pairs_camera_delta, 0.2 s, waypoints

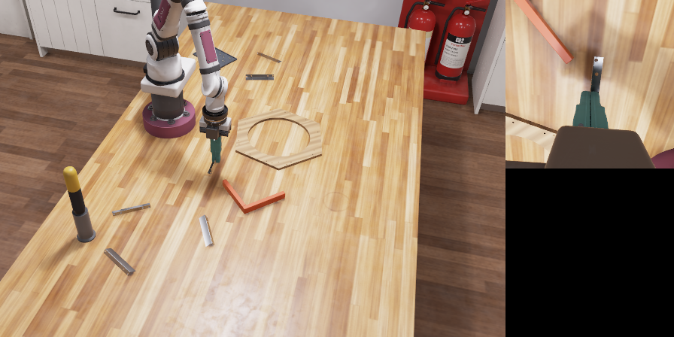R -105 -31 1603, -2 75 66, -97 -16 15, 0. Camera 1107, 2 -75 -66

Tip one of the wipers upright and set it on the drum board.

position x=+9 y=-9 z=+8 rotation rx=+0.4 ry=-14.2 rz=-12.6
